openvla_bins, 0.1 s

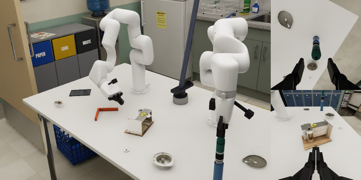R -90 65 1855, 65 61 -46, -73 32 -60, 2. L 346 151 1231, 5 90 42, -42 40 -81, 60. Camera 953, -5 -91 -42

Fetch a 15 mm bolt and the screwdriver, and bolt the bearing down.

128 128 128 128 128 128 0 128 134 131 128 128 128 172
